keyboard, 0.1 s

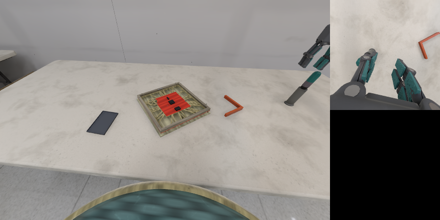R 687 246 560, -4 100 -4, -95 -3 32, 50. Base. Head 6 44. Camera 1261, 0 70 71, 100 0 0

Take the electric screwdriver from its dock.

> d20 r4 w1 i1 q1
